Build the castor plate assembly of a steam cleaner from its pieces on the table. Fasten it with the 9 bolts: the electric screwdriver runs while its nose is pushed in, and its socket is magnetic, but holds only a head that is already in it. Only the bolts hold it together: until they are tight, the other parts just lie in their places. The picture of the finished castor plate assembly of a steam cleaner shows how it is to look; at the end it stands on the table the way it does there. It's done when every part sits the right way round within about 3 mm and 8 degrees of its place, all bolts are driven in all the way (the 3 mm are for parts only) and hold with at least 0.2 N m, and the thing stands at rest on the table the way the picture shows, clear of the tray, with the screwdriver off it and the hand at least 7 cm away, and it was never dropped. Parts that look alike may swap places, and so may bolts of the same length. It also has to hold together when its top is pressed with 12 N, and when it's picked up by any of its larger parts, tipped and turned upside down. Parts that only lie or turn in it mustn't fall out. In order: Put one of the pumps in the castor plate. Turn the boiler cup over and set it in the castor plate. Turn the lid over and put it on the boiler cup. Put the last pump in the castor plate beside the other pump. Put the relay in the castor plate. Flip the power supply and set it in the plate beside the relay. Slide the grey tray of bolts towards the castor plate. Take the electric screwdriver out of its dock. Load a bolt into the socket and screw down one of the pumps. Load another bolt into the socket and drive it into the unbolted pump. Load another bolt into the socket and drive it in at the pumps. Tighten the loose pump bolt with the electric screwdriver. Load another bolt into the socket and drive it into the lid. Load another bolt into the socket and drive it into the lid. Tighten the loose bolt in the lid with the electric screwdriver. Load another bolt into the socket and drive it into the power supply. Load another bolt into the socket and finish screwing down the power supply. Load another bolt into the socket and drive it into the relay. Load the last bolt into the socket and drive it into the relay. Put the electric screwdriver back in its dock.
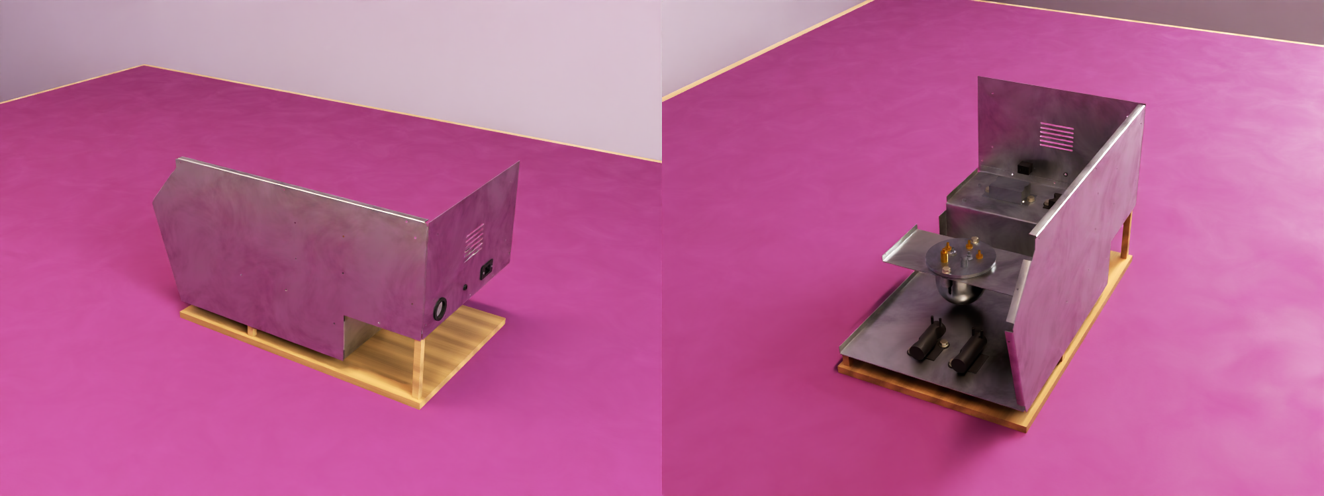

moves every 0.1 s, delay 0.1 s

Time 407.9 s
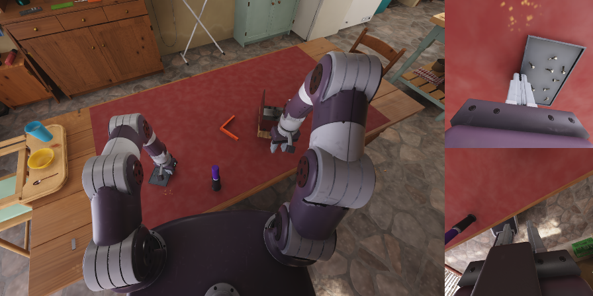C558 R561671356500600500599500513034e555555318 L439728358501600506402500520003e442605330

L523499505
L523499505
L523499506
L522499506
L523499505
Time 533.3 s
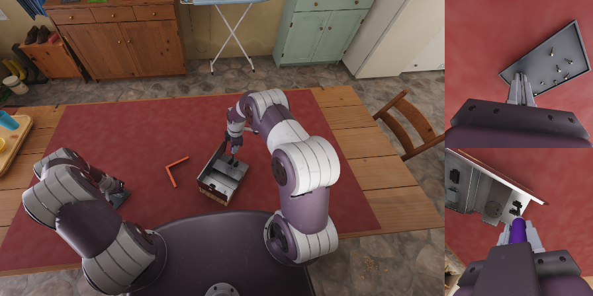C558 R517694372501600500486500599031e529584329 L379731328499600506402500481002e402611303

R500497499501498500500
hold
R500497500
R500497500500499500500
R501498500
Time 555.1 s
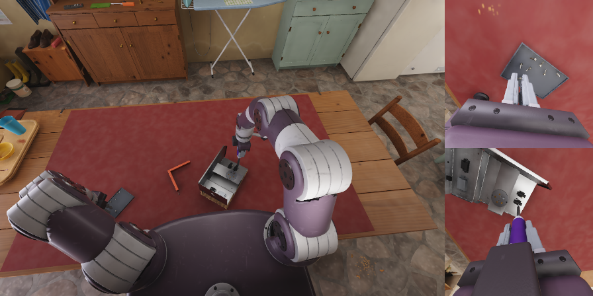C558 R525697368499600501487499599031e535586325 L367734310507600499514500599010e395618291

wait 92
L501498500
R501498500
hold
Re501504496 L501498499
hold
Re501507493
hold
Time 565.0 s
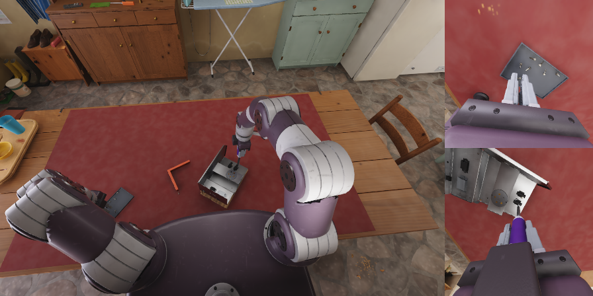C558 R525695368499600501487499599031e535585324 L367732310507600499514500599010e395616291

Re501508493 L501500499
Le503504498
hold
R501498499500500500500e500504497 L501499499
hold
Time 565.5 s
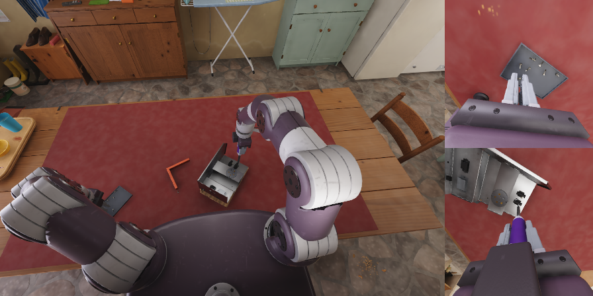C558 R525691368499600501487499599031e536583321 L367728310507600499514500599010e396612290

hold
R501498500
L501499499
hold
hold
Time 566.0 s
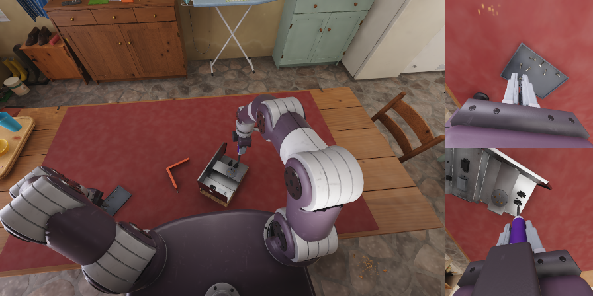C558 R525690368499600501487499599031e536583321 L367727310507600499514500599010e396611290

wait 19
L502498500
L503495500500498500500
L507492501500495500500
L514490504500489501500
L522491507500483501500
L531493510499476501500
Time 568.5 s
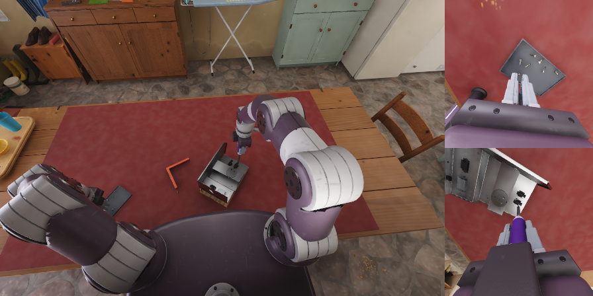C558 R525690368500600501487499599031e536583321 L371724311507600499503500600010e399607292

L538495512499471501500
L540496512500468501500
L541497512500467501500
L542499511500467500500
L542499511500467500500
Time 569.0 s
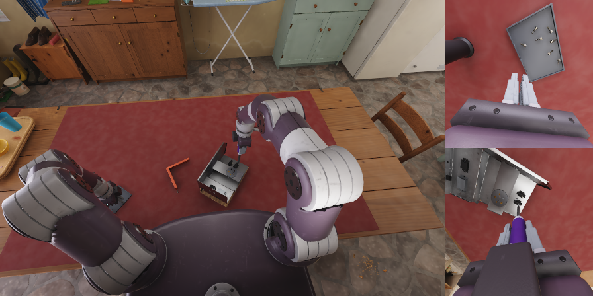C558 R525690368499600501487499599031e535583321 L390722318504600501451501587010e409600298

L541499512500467500500
L541498513501467500500
L542499513501467500500
L542499514501467500500
L541500515501467500500
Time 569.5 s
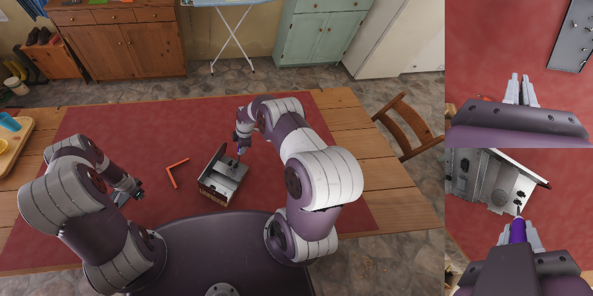C558 R525690368499600501487499599031e535582321 L411722324501600503410499544010e422597308

L540500516501467499500
L542501514501467499500
L543501514502467499500
L542501514502468499500
L538500514502470499500
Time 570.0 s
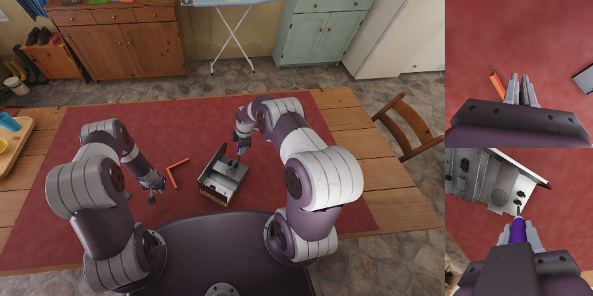C558 R525690368499600501487499599031e535582321 L433723331498600505401499486010e439597318

L531502511502475499500
L523504508501482499500
R500498499 L514505505501489499500
L507505502501494499500
hold
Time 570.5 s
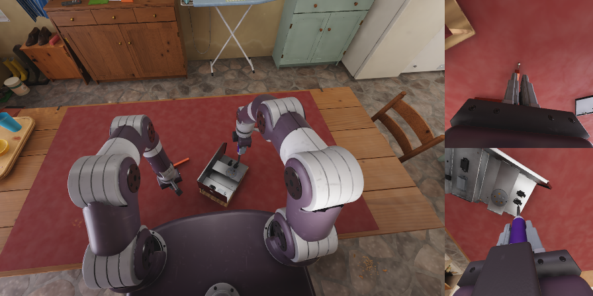C558 R525690368499600501487499599031e535582320 L445725336496600506412499453010e448599321

hold
L500499500
hold
hold
hold
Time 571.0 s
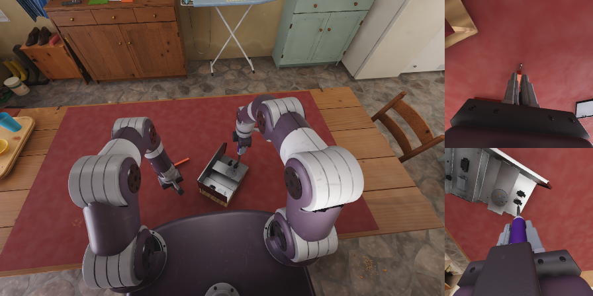C558 R525690368499600501487499599031e535582321 L445725336497600506412500452010e448599321

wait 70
L500499498500500500505
L501501497499500500500
L502504494498500499497
L504509489495501497500
L506513485493501496500
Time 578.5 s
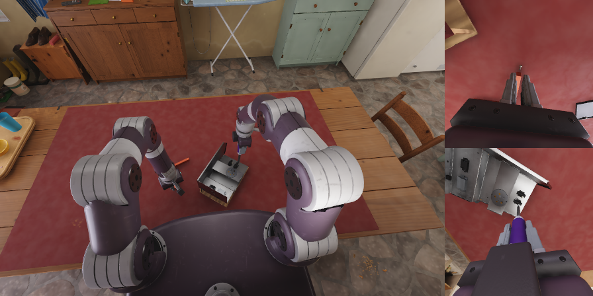C558 R525690368499600501487499599031e535582321 L446727335498600504412500452011e448601323

L506515485493501496500
L505515487494501497500
L503513493497500498500
L502511496499500499500
L501507499
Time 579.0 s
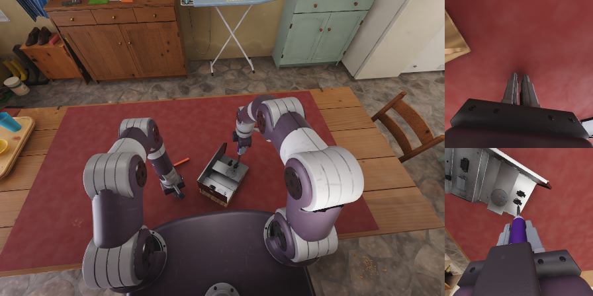C558 R525690368499600501487499599031e535582320 L448734329503600494412500453011e447608326

L500504499
hold
hold
hold
hold
L500500499500500500496
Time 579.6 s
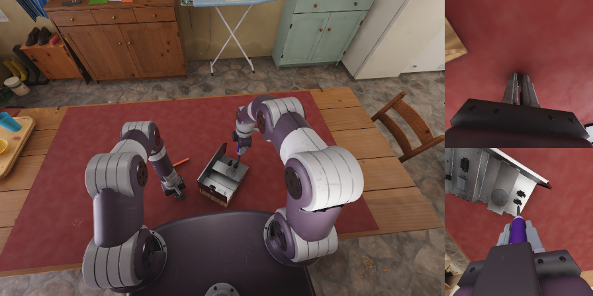C558 R525690368499600501487499599031e535582321 L448736329503600494411500453012e447609326

hold
hold
hold
hold
hold
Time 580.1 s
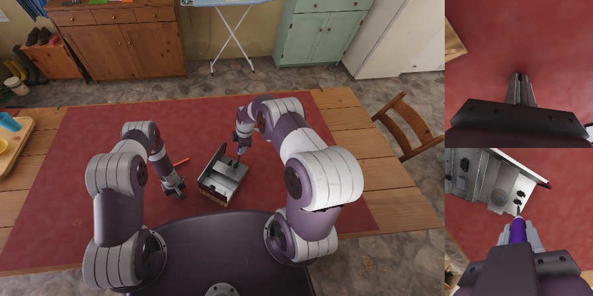C558 R525690368499600501487499599031e535582321 L448736329503600494411500453006e447609326

hold
hold
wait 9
L500500498
L501500496
L501500494
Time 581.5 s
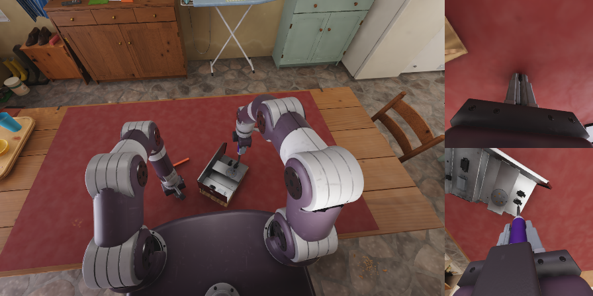C558 R525690368499600501487499599031e535582321 L448736329503600494411500453006e447609326

L502500492
L502500491
L503500492
L503500492
L502500493
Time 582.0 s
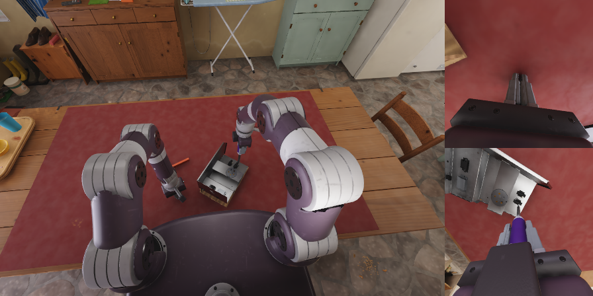C558 R525690368499600500487499599031e535582321 L449736326503600494412500453006e448609323

L502500494
L502500496
hold
L500500498500500500507
hold
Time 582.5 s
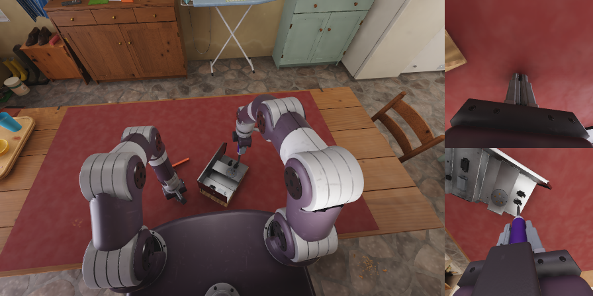C558 R525690368499600501487499599031e535582321 L450736325503600494411500453006e449609322

hold
hold
L500498499
L500495500
L498490503502500501497
L495484510506500503500
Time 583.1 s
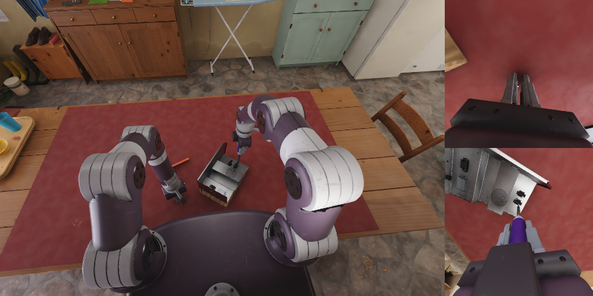C558 R525690368499600500487499599031e535582320 L450734325503600495411500453009e449607321

L492482514508500504500
L491483515508500504500
L493488512506500503500
L496494505503500502500
hold
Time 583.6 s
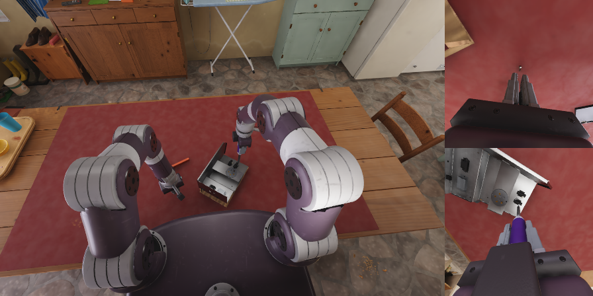C558 R525690368499600501487499599031e535582321 L446727332497600506411500453009e449601317

L500499499
hold
hold
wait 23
L500501499500499500503
L500505498500496500503
